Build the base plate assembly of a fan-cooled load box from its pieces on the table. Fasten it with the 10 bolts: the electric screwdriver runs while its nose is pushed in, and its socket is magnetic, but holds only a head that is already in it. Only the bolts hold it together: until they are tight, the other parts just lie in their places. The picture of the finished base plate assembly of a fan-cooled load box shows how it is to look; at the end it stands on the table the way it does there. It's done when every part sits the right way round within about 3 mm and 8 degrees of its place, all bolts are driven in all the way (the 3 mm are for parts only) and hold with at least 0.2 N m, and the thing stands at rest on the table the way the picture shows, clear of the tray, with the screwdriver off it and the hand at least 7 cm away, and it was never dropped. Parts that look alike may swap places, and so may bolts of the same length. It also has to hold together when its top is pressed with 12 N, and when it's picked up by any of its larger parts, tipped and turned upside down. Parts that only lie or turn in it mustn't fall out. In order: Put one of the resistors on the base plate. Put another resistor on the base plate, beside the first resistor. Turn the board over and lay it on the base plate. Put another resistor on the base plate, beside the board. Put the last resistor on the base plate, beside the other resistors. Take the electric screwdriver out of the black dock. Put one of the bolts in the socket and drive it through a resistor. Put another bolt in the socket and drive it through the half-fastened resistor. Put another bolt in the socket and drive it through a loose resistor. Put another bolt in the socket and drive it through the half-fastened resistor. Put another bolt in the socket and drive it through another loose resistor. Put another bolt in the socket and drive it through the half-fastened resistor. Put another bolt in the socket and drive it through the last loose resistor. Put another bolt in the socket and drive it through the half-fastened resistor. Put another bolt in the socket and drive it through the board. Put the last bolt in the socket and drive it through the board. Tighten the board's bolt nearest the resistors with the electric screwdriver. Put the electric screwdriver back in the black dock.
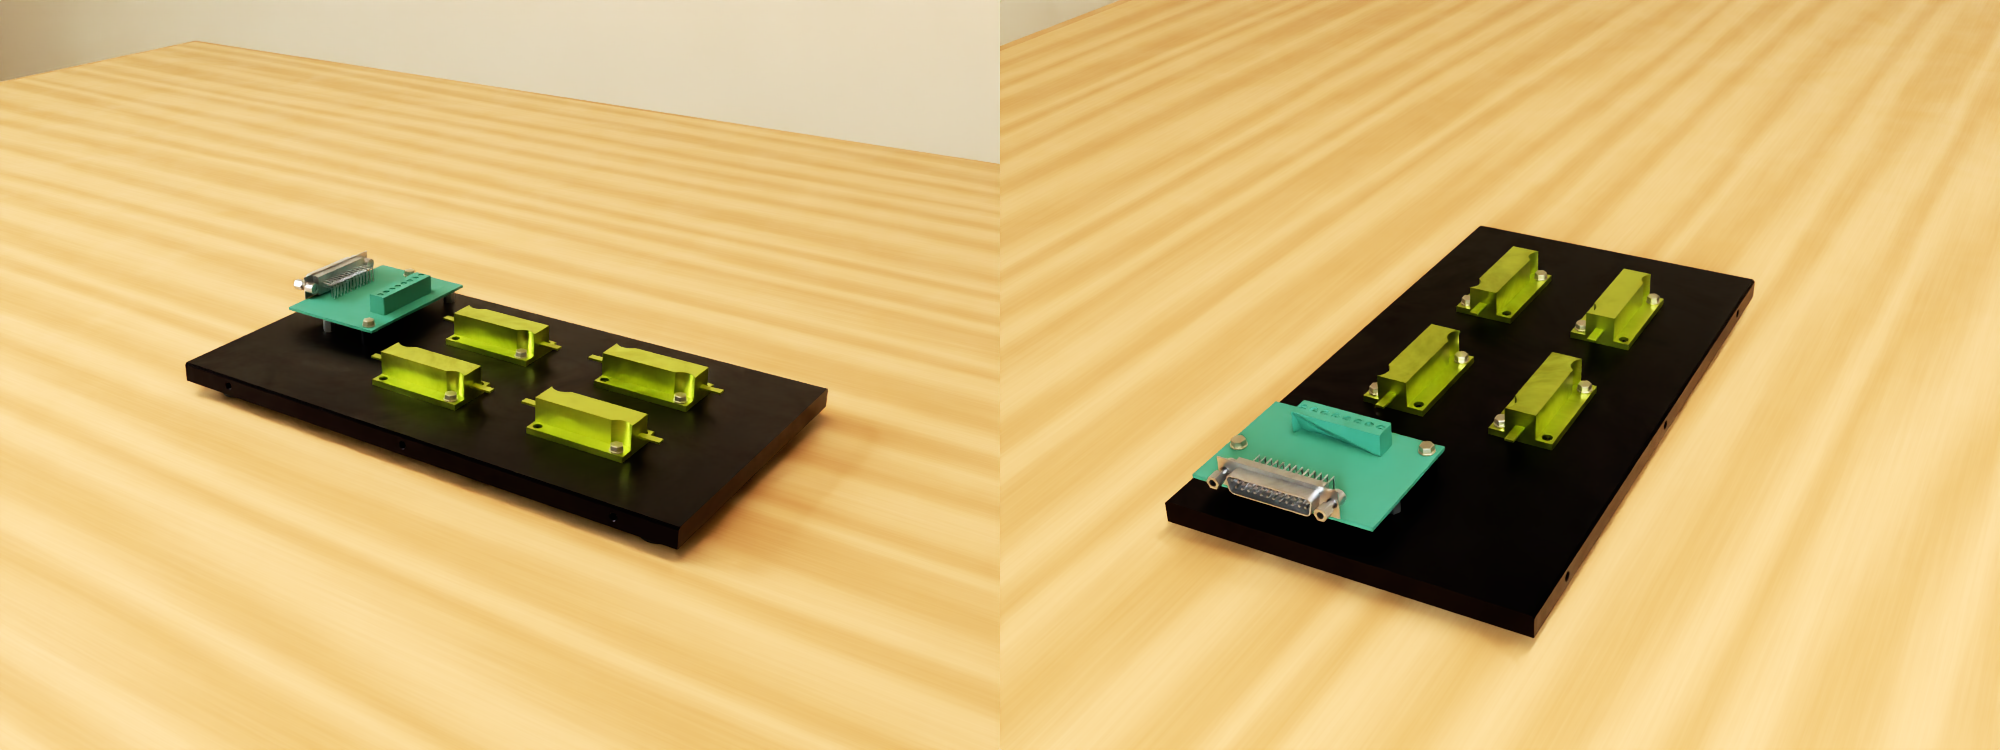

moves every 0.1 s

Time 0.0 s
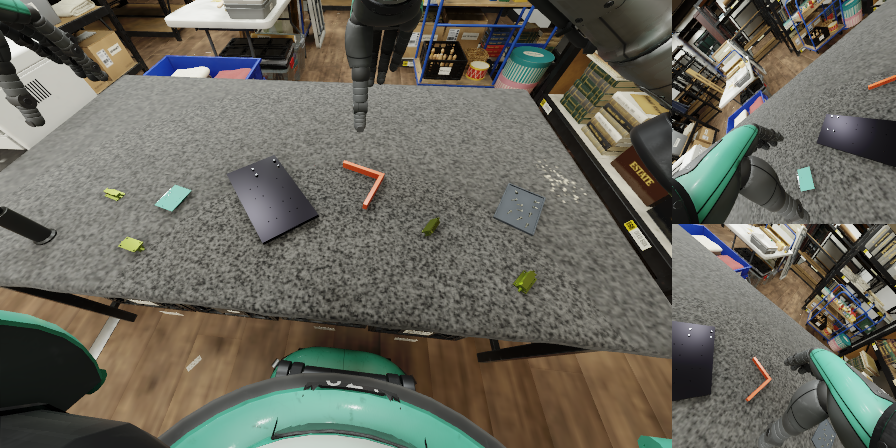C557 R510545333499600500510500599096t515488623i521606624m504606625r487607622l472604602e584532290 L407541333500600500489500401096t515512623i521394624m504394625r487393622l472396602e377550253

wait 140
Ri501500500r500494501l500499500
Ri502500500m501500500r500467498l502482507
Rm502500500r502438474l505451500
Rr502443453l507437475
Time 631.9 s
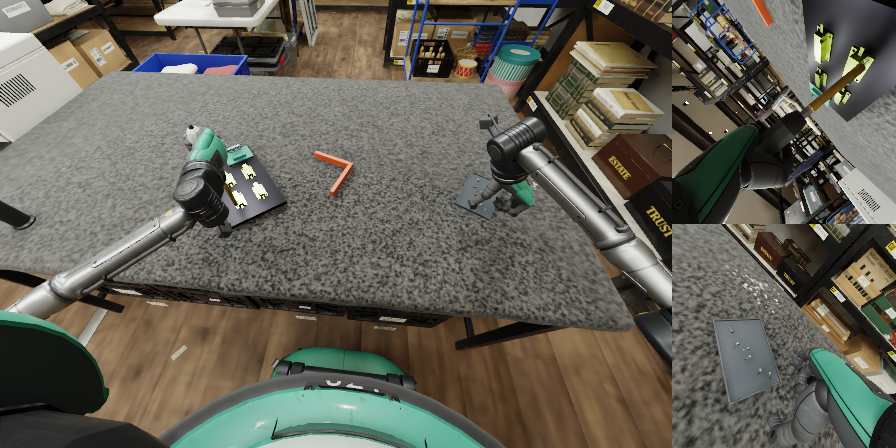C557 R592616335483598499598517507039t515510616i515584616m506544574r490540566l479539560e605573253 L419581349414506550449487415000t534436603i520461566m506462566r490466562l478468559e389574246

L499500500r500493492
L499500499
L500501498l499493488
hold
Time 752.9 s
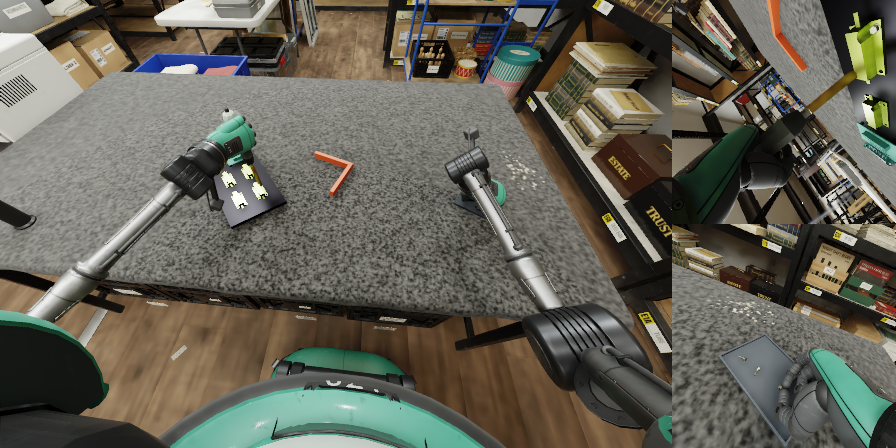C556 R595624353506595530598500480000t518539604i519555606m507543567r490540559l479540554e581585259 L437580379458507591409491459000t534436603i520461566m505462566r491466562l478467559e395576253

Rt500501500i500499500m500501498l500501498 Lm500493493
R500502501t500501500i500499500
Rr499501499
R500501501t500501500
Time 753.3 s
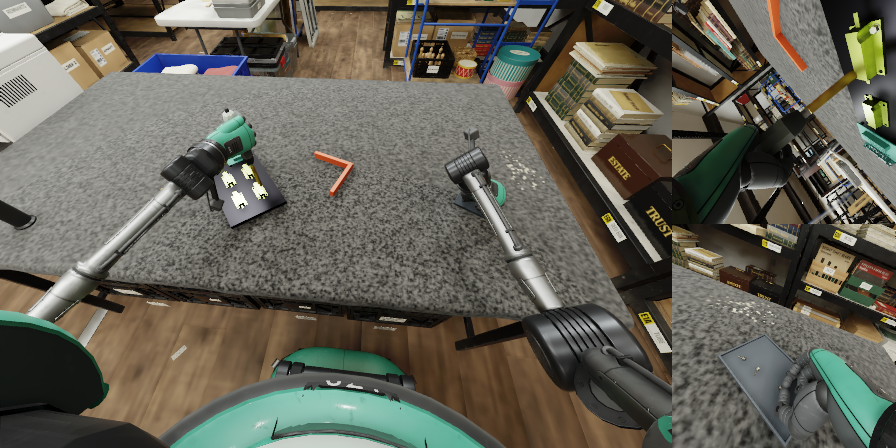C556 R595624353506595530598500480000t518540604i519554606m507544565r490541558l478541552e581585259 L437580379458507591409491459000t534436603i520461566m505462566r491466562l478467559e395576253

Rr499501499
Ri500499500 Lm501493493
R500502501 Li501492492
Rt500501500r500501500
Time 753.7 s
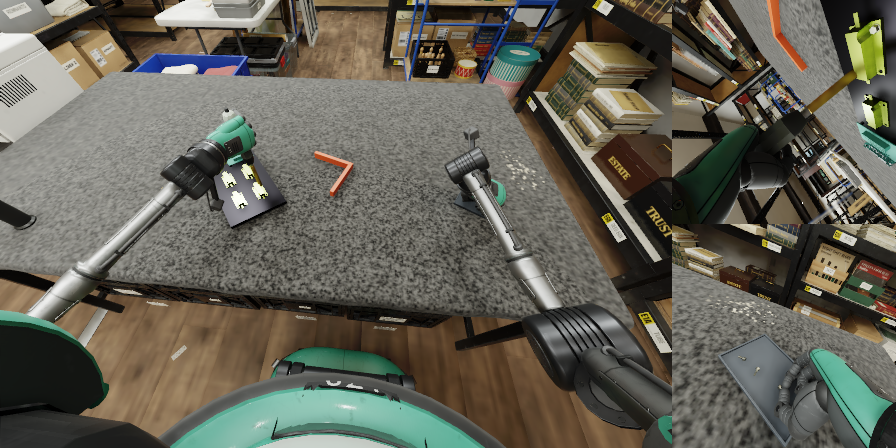C556 R595624353506595530598500480000t518540604i519554606m507544565r490542557l478541552e581585259 L437580379458507591409491459000t534436603i520460566m506462566r491466562l478467559e395576253

Ll500491488
hold
Lm500493493
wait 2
Re451518495
Li502492493
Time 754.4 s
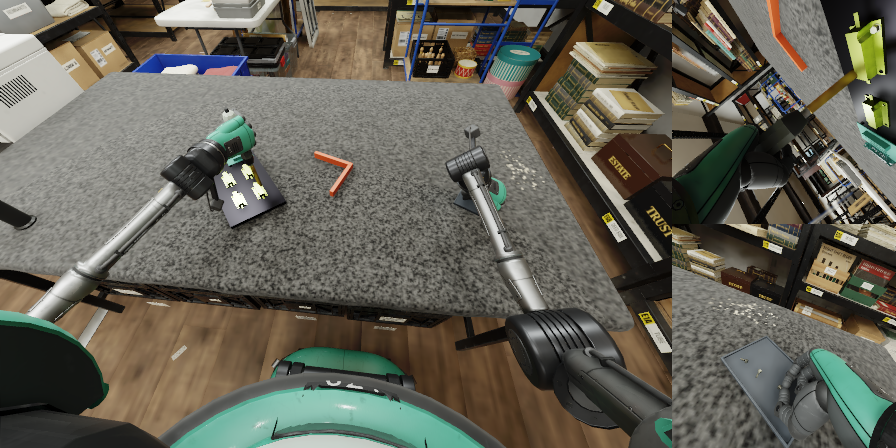C556 R594628354505595531598501481000t518540604i519554606m507544565r490542558l478541552e575591260 L435583378457507590410491458000t534436603i520461566m506462566r491466562l478467559e395580251

R499504497499500500500i500498500 L499506501
Re505500499 Lm499493493
hold
Rt499502500 L500505501
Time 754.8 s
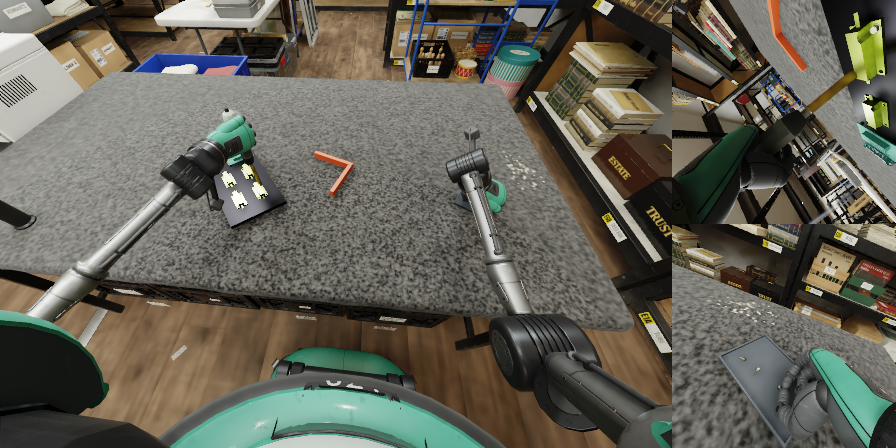C556 R595624353506595530598500480000t518540605i519553606m507544565r490542558l478541552e570589258 L437580379458507591409491459000t534436603i521460566m505462566r491466562l478467559e395576253

Li501492492
hold
Li500492492
Rt500503499
Lm500493493
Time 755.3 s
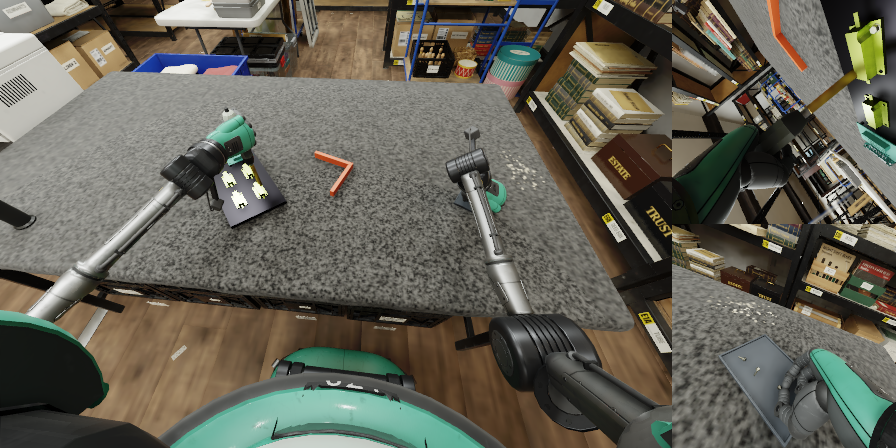C556 R596624353506595531598500480000t518540605i519553606m507544565r490542558l478541552e570589258 L437580379458507591409491459000t534436603i520460566m505462566r491466562l478467559e395576253

R500501500e505498500
R500500500i500498499
Rt500502499e509497500
hold
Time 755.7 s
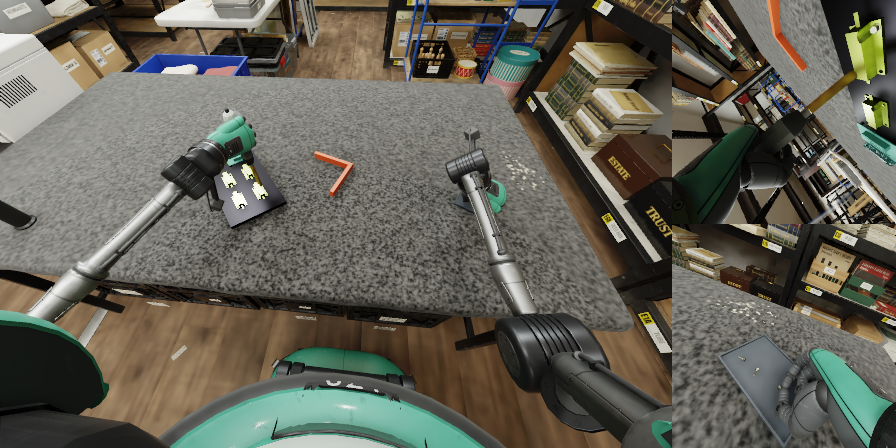C556 R595624352506595530598500480000t518540605i519554607m507544565r490542558l478541552e572589258 L437580379458507591409491459000t534436603i520460566m505462566r491466562l478467559e395576253

R500499501
R500496501 L499506501
R500494501
R499491501 Lm501493493
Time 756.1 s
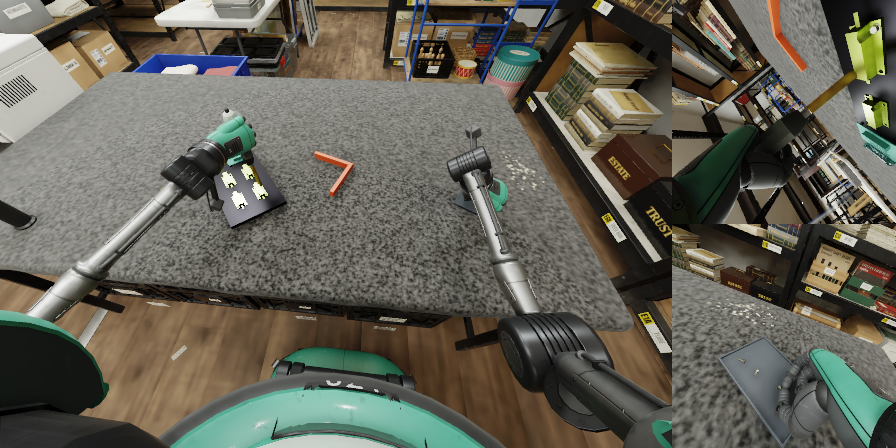C556 R596622352506595530598500480000t518540605i519554607m507544565r490542558l478541552e573588258 L437580379458507591409491459000t534436603i520460566m505462566r491466562l478467559e395576253

R499490502 L500505500
R499492502
hold
L499505501
Lm500493493
Li501492492
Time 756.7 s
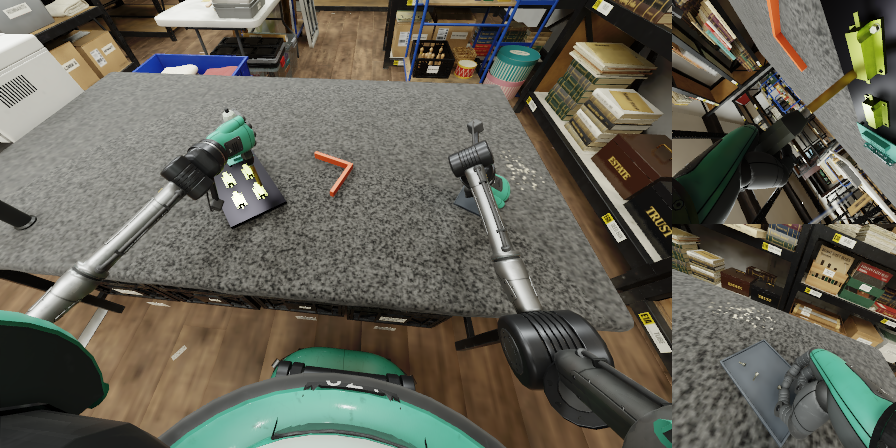C556 R595620353506595530598500480000t518540605i519554607m507544565r490542558l478541552e573588259 L437580379458507591409491459000t534436603i520460566m505462566r491466562l478467559e395576253

hold
hold
hold
Lm499493493
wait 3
Rt500503499i501497499
R499498500m500500499r500500499 L499504500
R498494500501499501500l500500499 L499503500m500493493
R494488499504496503500t500504498i500496498m500501498 L500501499
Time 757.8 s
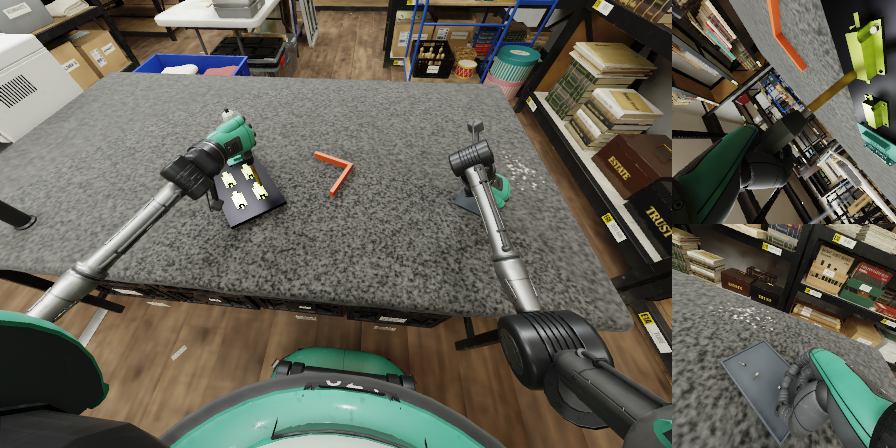C556 R595619353505595531598501481000t518540606i520553607m507544564r490542557l478541552e573588259 L437580379458507591409491459000t534436603i520460566m505462566r491466562l478467559e395576253

R490483498508493505500r500501499 L501499499i502492492
R484478497513489508500 L501494498
R480474498517486510500 L501489497
R477474497520483512500e508512467 L504480497501501501500
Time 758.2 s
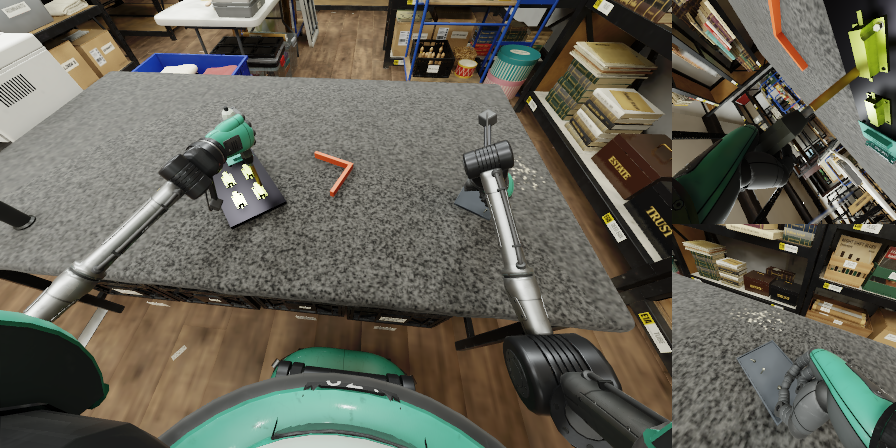C557 R588615349491589545599513496000t518541606i519553607m507545563r490543556l478541551e574596247 L437582374458506591410490459000t535436603i521461566m505462566r491466562l478467559e394580248

R476476496522481513500l500501500 L508471497m500493493
R475483496522480514500 L516465497500503500500i500492493
R474489497523480514500 L524462496500505500500
R473494497523480514500 L531461496500506500500
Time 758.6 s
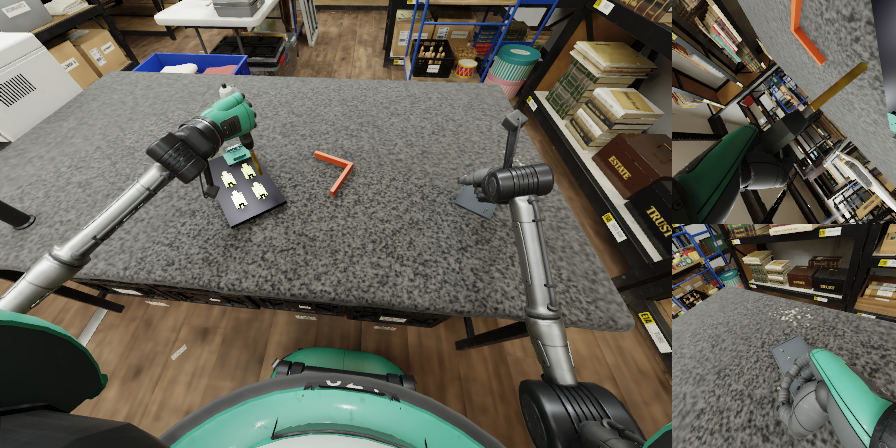C557 R577606348461568563592527528000t518541606i519553607m507545563r490543556l478542551e576600232 L443569373461505592408490462000t535436603i520460566m505462566r491466562l478467559e391574253

R473496496523480514500 L537463496499507500500
R473495497523480515500 L542465496499508499500i501492492
R472493498523480515500 L545468496499509500500
R471490498523480515500e527489482 L547471494500509500500
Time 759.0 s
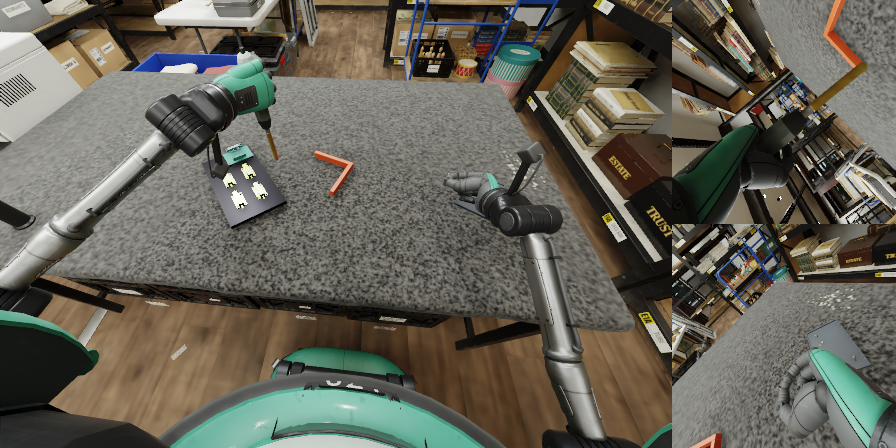C557 R564603348433537565574529560000t518541606i519553607m507545563r490543556l478542551e580600219 L459555372471505596405490471000t534436603i520460566m505462566r491466562l478467559e393571263

R471489498523481514500 L547473492500509500500
R479491498518485512500 L536480493499507499500
R488495499511491508500 L522488496499505499500
R492496500507494505500 L513494498
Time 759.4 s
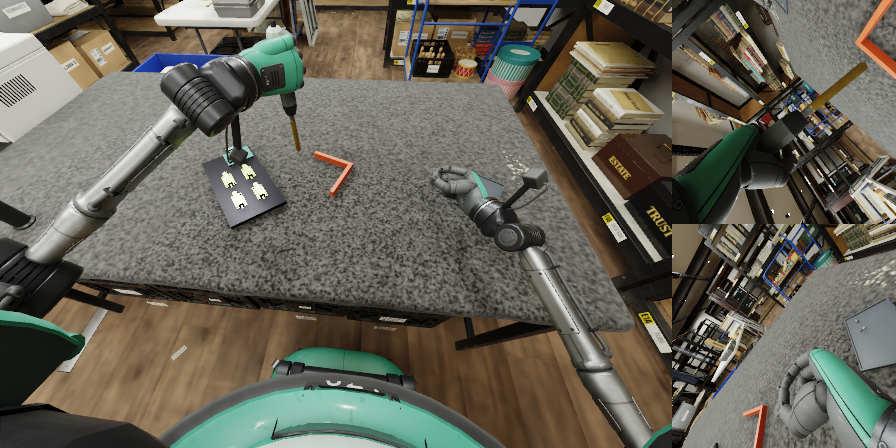C557 R554598347417510555555522580000t518541606i519553607m507545563r490543556l478542551e593594217 L474547370480505598402490481000t534436603i520460566m505462566r491466562l478467559e399570271

R492496500506495504500 L511494498500503500500
R489495501506494504500e539470517 L511494498500503500500l499491489
R491496501506494504500 L511493498499503500500
R491497501506495503500 L512494498499502500500
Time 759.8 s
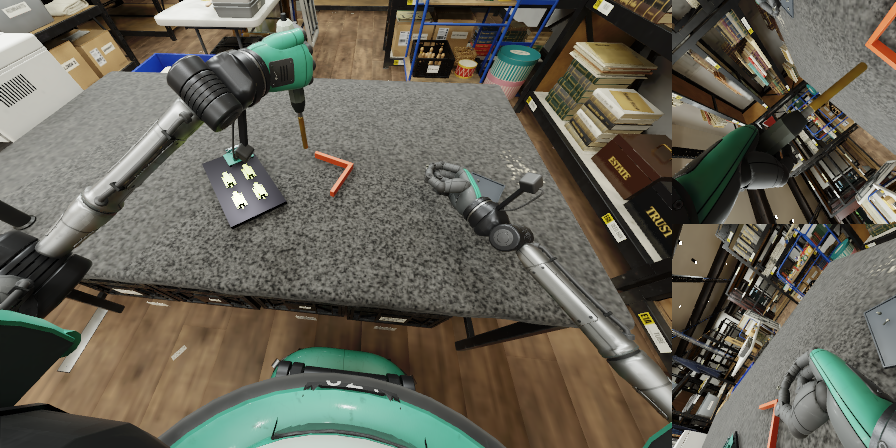C557 R549595347412501548547517586000t518541606i519553607m507545563r490543556l478542551e607583224 L479545369484505599402490484000t534436603i520460566m505462566r491466562l478467559e401570273

R498499500505496503500e536450534 L514493498499503500500
R492494500510492506500 L525491497500505499500
R487490501515487509500 L536488496500507499500
R473489501515483510500 L547488494499509500500
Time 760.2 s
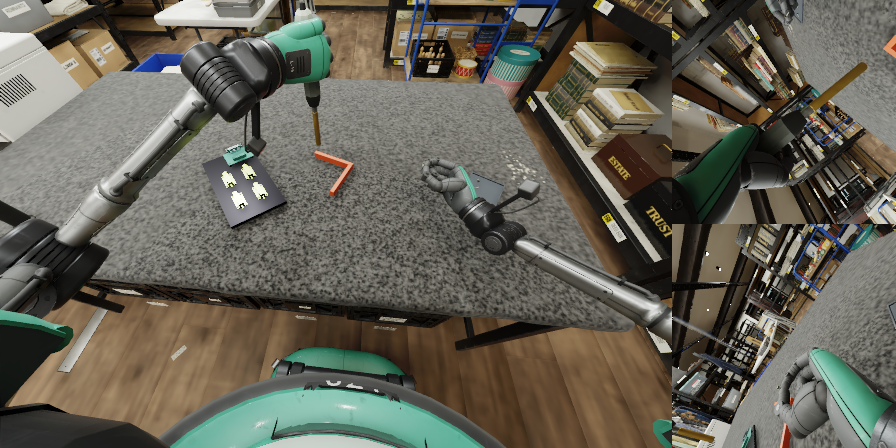C557 R546593347409487538538508592000t518541605i519553607m507545563r490543556l478542551e616568237 L489542368490504599401490490000t534436603i520460566m505462566r491466562l478467559e406570278

R467491503512483508500 L551489493499510500500
R467494504508486506500 L553490492500510500500
R471496504505489503500t501503499 L553491491500510500500l500491488
R478498502503493501500 L552492492500511500500
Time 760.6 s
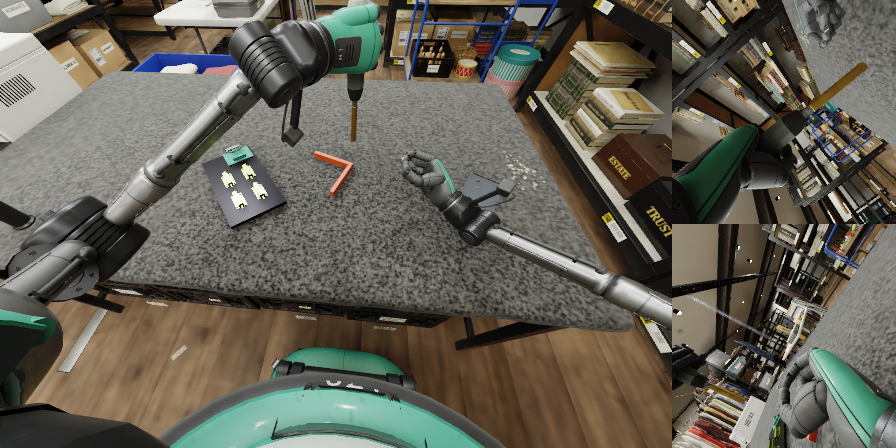C557 R533590348405475517518499598000t518541605i519553607m507545563r490543556l478542551e610570249 L510538366503504600401490503000t534436603i520460566m505462566r491466562l478467559e418569287

R484499501501496500500 L550495493499510500500
R491500501500498500500i501496497 L544500494499509499500r499493493
L536506494499507499500
L523513496500505500500
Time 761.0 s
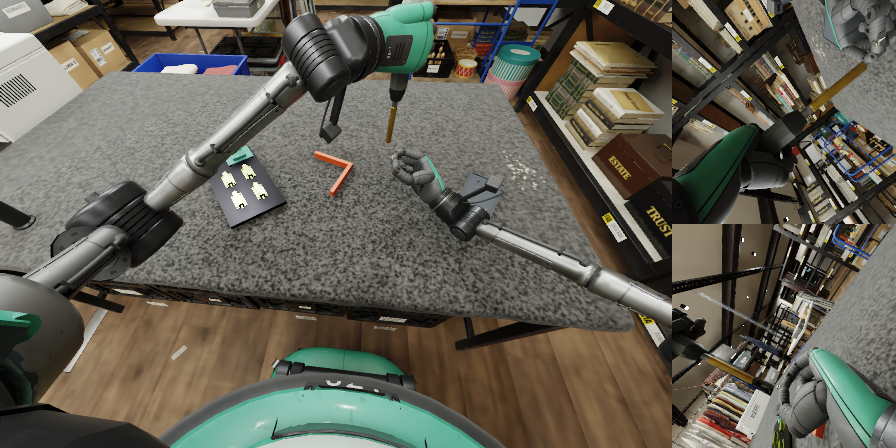C557 R529590348404475513514498599000t519541606i519553607m507545563r490543556l478542551e608571252 L528538363514505599402490515000t534436603i520460566m505462566r491466562l478467559e429568292

Rt500503499 L513514497500503500500
L505514498
L502510499
L500506499499501500500
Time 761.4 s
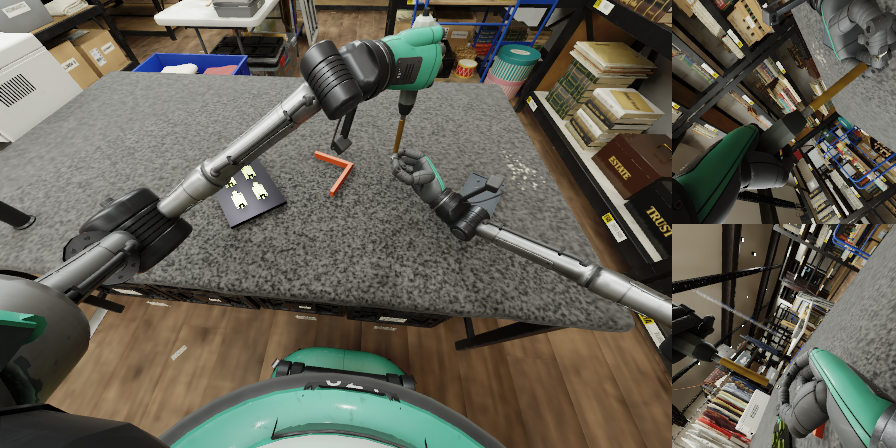C557 R529590348404475513514498599000t519541606i519553607m507545563r490543556l478542551e608571251 L532544363517504598402490517000t534436603i520460566m505462566r490466562l478467559e430570290

hold
hold
Rt499503498i500497499
hold
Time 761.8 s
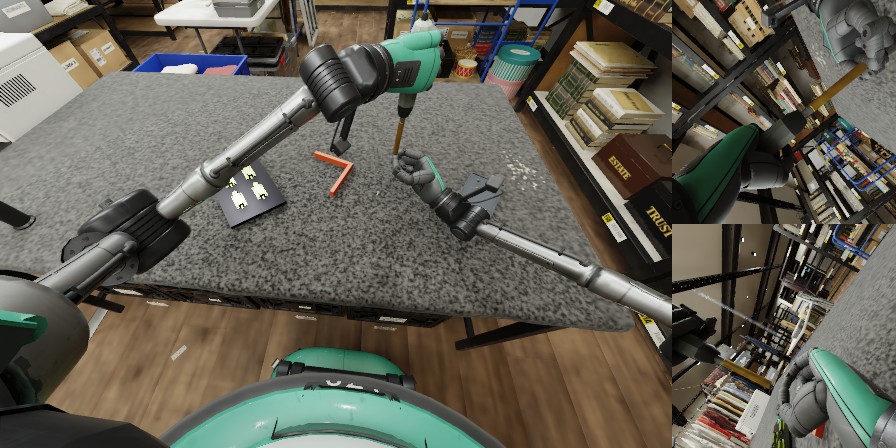C557 R529590348404475513514498599000t518542606i519552606m507545563r490543556l478542551e608571251 L532544362518505598402490518000t534436603i520460566m505462566r490466562l478467559e430570290

Rt500503498
hold
hold
hold
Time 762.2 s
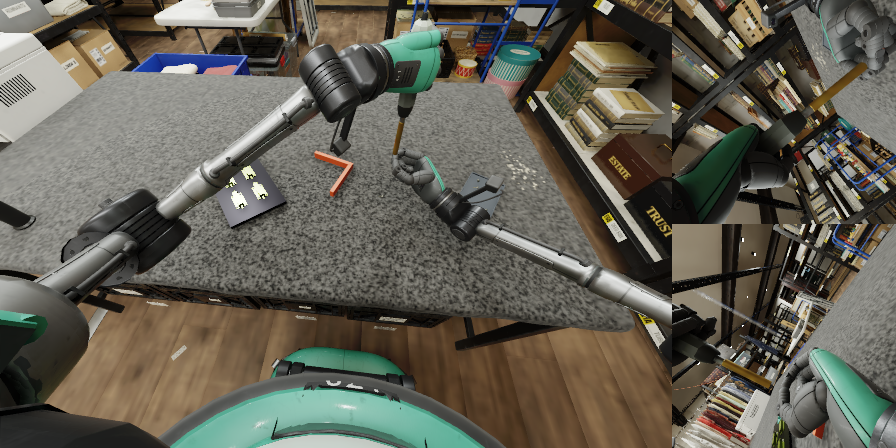C557 R529590348404475513514498599000t518542606i519552607m507545563r490543556l478542551e608571251 L532544363518505598402490518000t534436603i520460566m505462566r490466562l478467559e430570290

hold
hold
hold
hold
hold
hold
Li500492492
hold
hold
hold
hold
Li501492492
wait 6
Li501492492
hold
hold
hold
hold
Ll499491489
hold
hold
hold
Ll500491489
hold
hold
Li502492492
hold
hold
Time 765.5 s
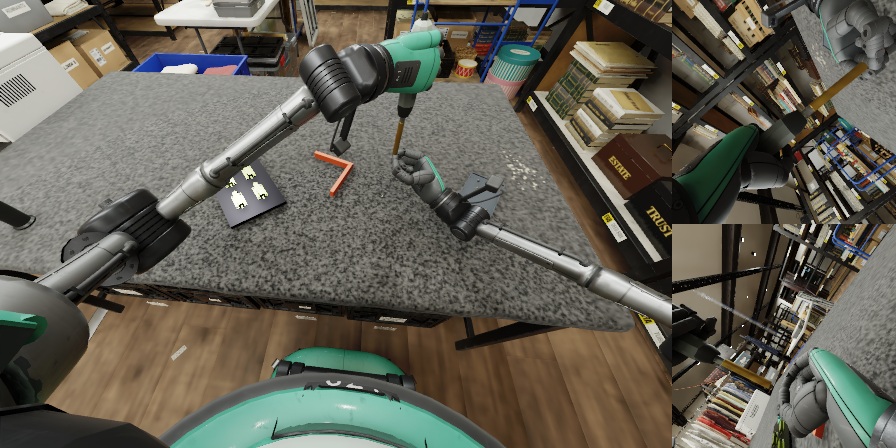C557 R529590348404475513514498599000t518542606i519552607m507545563r490543556l478542551e608571251 L532544363518505598402490518000t534436603i520460566m505462566r491466561l478467559e430570290

hold
hold
Li500492492
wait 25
Ll499491488
hold
Li501492492
hold
hold
hold
hold
hold
Ll500491488
hold
hold
hold
hold
hold
hold
hold
hold
hold
hold
hold
hold
hold
hold
hold
hold
hold
Lr500493492
hold
Ll500491489
hold
Lr499493493
hold
hold
hold
hold
hold
hold
Lr499493493
Ll499491489
hold
hold
hold
hold
hold
L498498500
L494495500500499500500
L486493500500498500500
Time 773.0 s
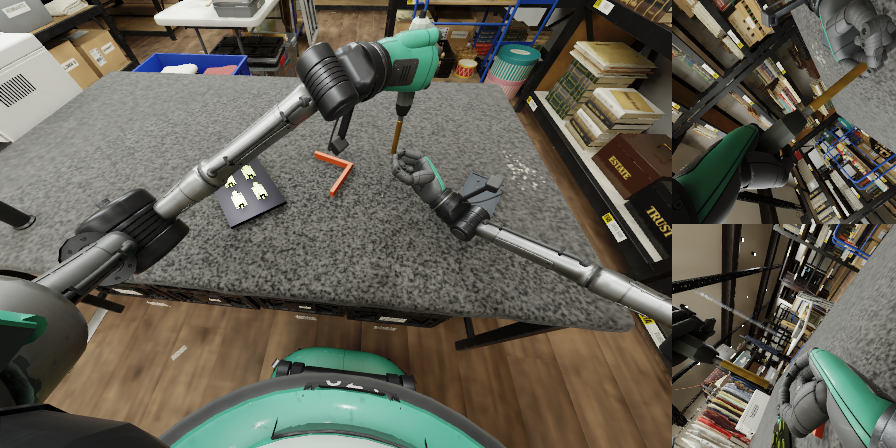C557 R529590348404475513514498599000t518542606i519552607m507545563r490543556l478542551e608571251 L531543363517504598402490517000t534436603i520460566m505462566r491466562l478467559e429570290

L477493501499496500500
L465495502499494500500
L454497503499493500500
L448498504500492500500
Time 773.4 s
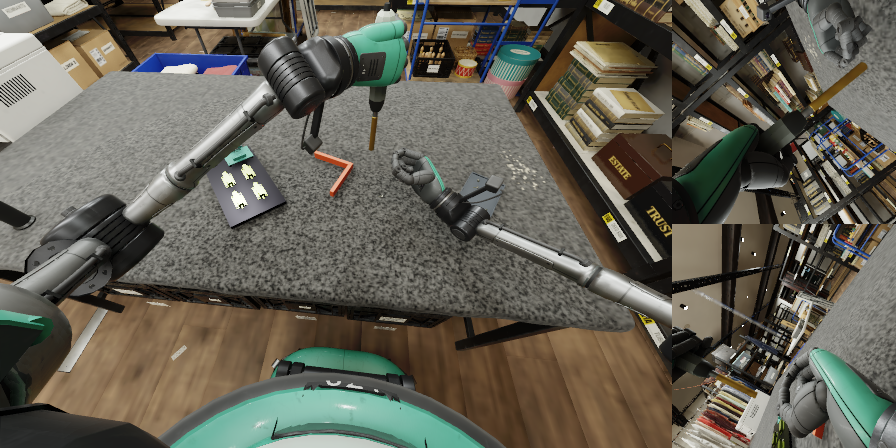C557 R529590348404475513514498599000t518542606i519552607m507545563r490543556l478542551e608571251 L515542364509505599401490510000t534436603i520460566m505462566r491466562l478467559e420570287

L449499505500491500500
L450500505499490501500
L448501506499490501500l500491489
L447502506499491500500
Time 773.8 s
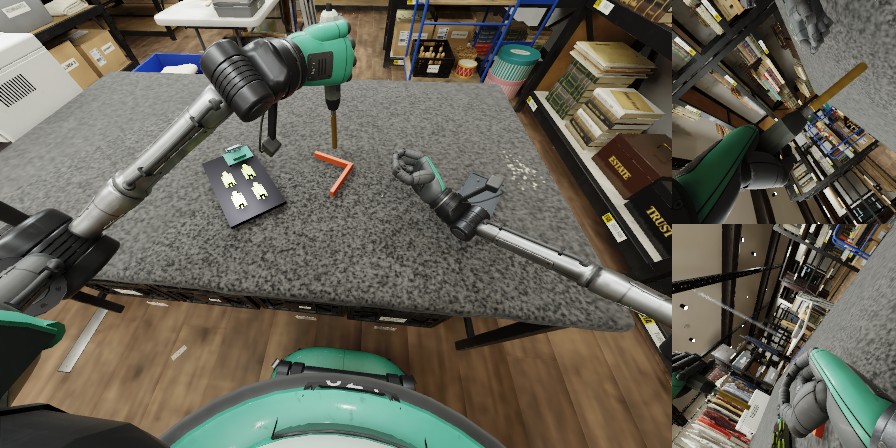C557 R529590348404475513514498599000t518542606i519552607m507545563r490543556l478542551e608571251 L494542366497505600401490497000t534436603i520460566m505462566r491466561l478467559e408569280

L447503505500491500500
L452503504500491500500
L458502503500492500500
L469501502499494500500
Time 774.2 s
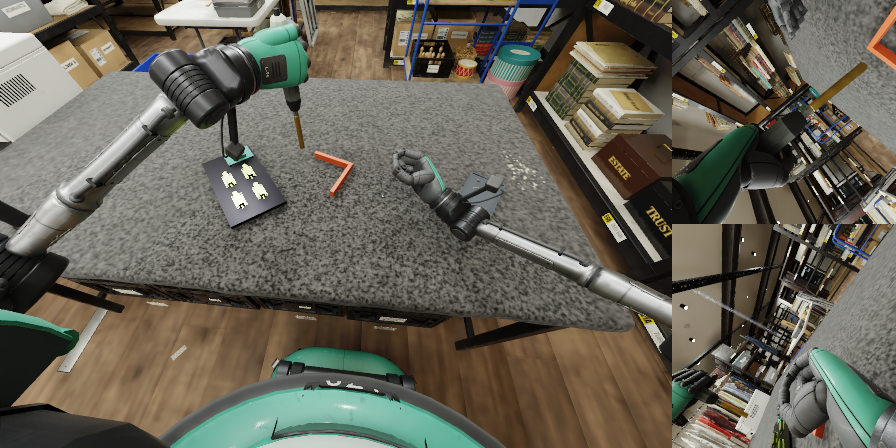C557 R529590348404475513514498599000t518542606i519552607m507545563r490543556l478542551e608571252 L475544367486505599401490487000t534436603i520460566m505462566r491466561l478467559e397566272

L479501502499496500500
L489501502
L495500501500498500500
hold
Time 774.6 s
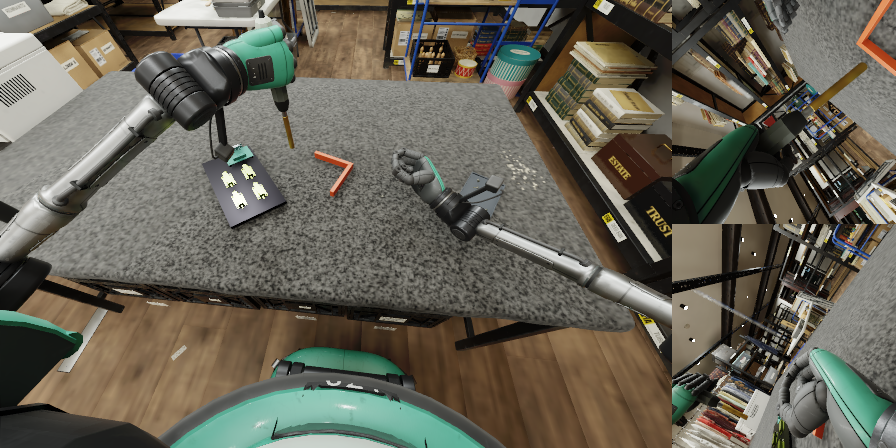C557 R529590348404475513514498599000t518542606i519552607m507545563r490543556l478542551e608571251 L471544368483505598402490483000t534436603i520460566m505462566r491466561l478467559e393565269

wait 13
Lr498493494
hold
hold
Lr499493493
hold
hold
hold
Lr500493493
hold
hold
hold
hold
hold
hold
Ll499491489
hold
hold
Lr499493493
hold
hold
hold
hold
hold
Li500492492
hold
R500500501500501499500
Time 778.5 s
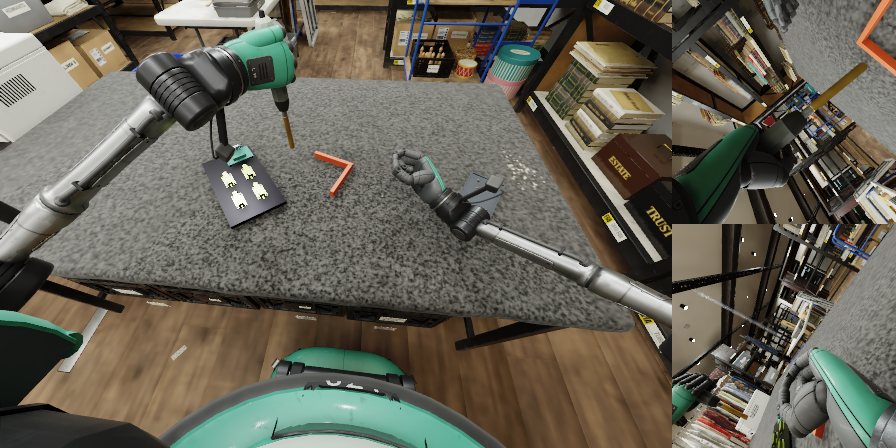C557 R529590348404475513514498599000t518542606i519552607m507545563r490543556l478542551e608571251 L471544368483505598402490483000t534436603i520460566m505462566r490465562l477467559e394565269

R499501505501502496500
R498503510502504490500 Li501492492
R498505516503506484500
R498507521503508479500e499497506 L500499500
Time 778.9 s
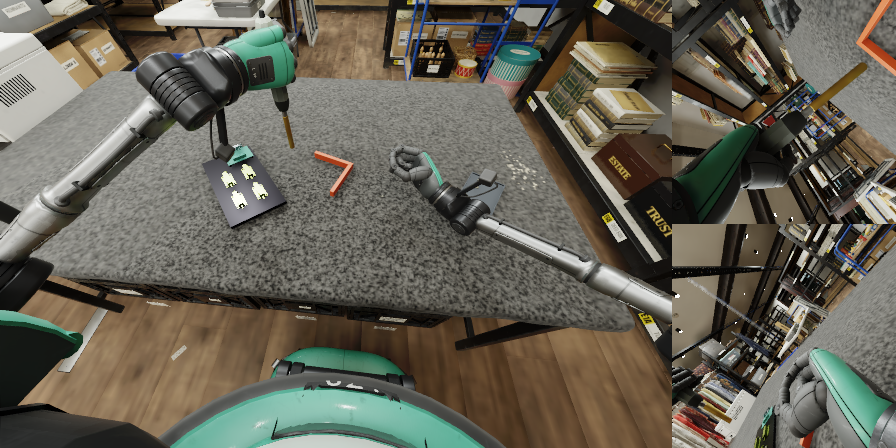C557 R528592353402490519519492598000t518542606i519552607m507545563r490543556l478542551e608571252 L471544368483505598402490483000t534436603i520460566m505462566r490465562l477467559e394565269

R499509524503509474500 Ll500491488
R500512525503509469500e498496508
R502513525502508464500 Lm501493493r499493492
R505514523501506461500
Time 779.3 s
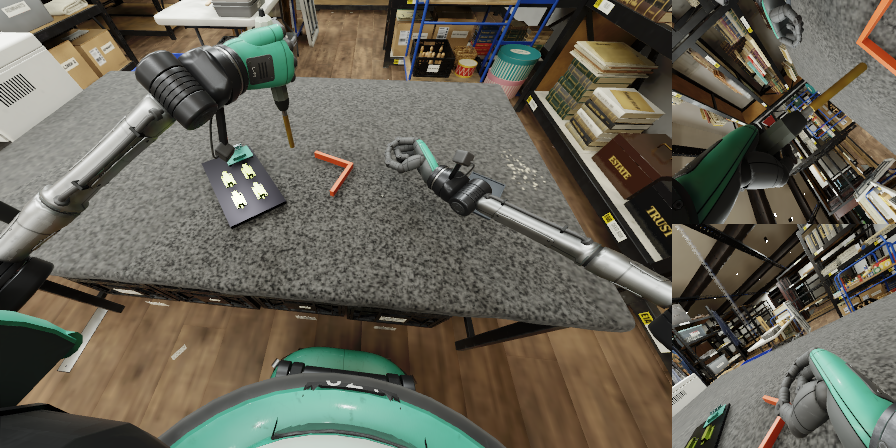C557 R529599364410532530524479595000t518542606i519552607m507545563r490543556l478542551e607569256 L471544368483504598402490483000t534436603i520460566m506462566r490466561l478467558e394565269

R509515519500502459500e496495510
R512514514499499458500 Li501492492m500493493
R514512508497495458500e496494510
R516510502496492459500e495496509 Lr499493493
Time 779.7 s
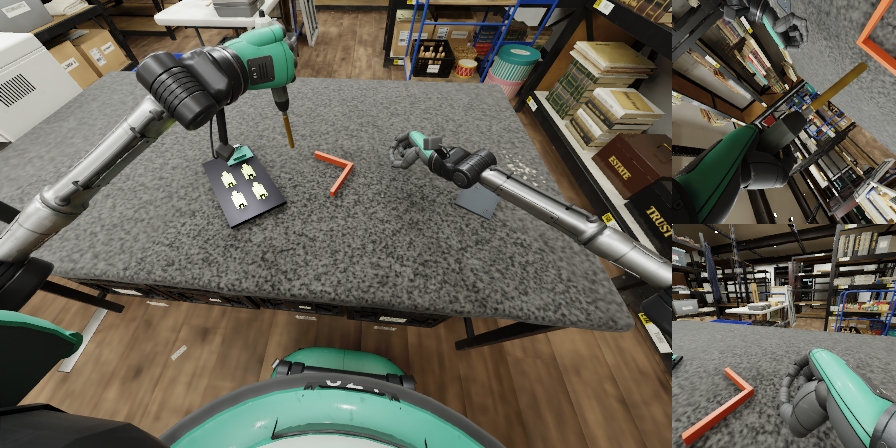C557 R535606369440576526506472596000t518542606i519552607m507545563r490543556l478542551e605567260 L471544368483505598402490483000t534436603i520460566m506462566r490466561l478467558e394565269

R517507496494488461500e495495510
R517504491493486464500e496494509
R517501488492485469500e496495509 Lm499493493
R515498487492485474500e497495508
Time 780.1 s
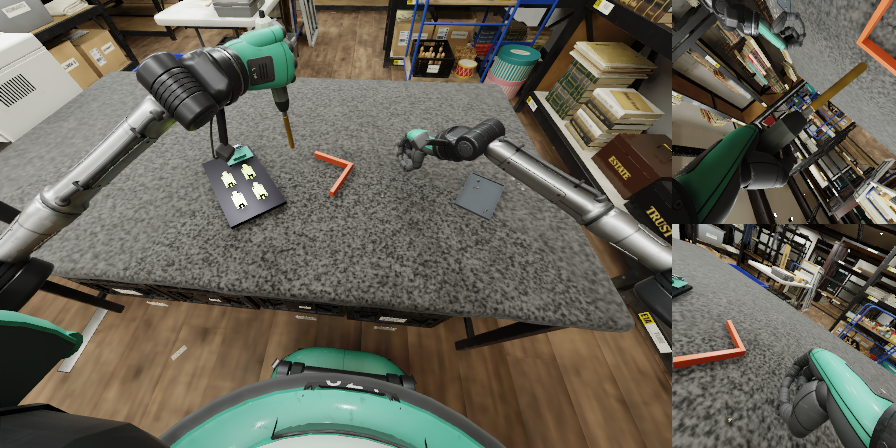C557 R543608364478597510476485596000t518542606i519552607m507545563r490543556l478542551e604565263 L471544368483505598402490483000t534436603i520460566m506462566r490466561l478467558e394565269

R513497486493486478500e497496507
R511496488494488483500 Ll500491489
R508496491495491488500e498497504
R505498494497494493500
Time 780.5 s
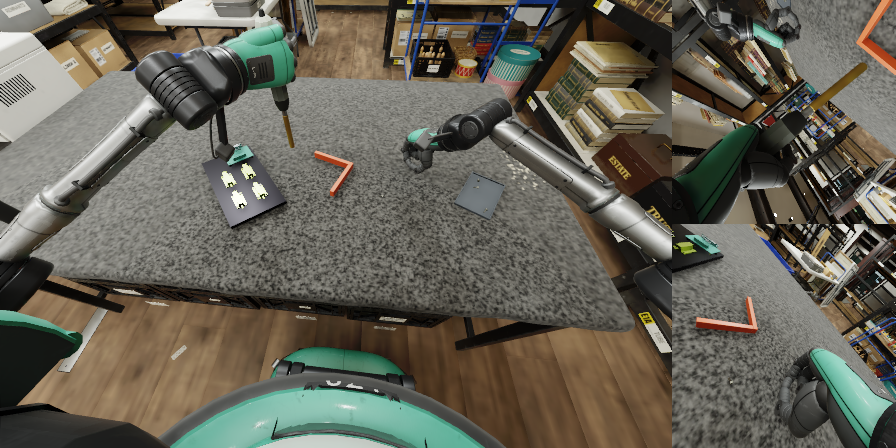C557 R548607360498600500460499592000t518542606i519552607m507545563r490543556l478542551e603563265 L471544368483504598402490483000t534436603i520460566m505462566r490466561l478467559e394565269

hold
hold
R500499500
hold
hold
Li502492493
hold
hold
Lm500493493l499491489
hold
Li500492492
hold
Lr500492493
hold
hold
hold
Ll500491489
hold
hold
hold
Lr499493493
hold
hold
hold
hold
Lr499493493
hold
hold
hold
hold
Li501492493
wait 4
Lm501492494
hold
hold
